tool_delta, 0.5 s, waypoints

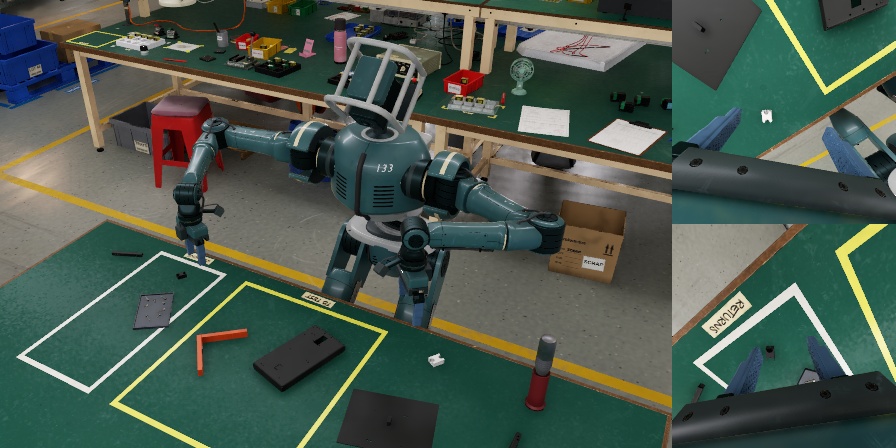R -421 1121 1613, 0 100 0, 61 0 -79, 60. L 171 1030 1267, 0 100 0, -19 0 98, 110. Base. Camera 1202, 0 53 85, 100 1 0

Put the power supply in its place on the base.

R458464507500500524500 B500500500
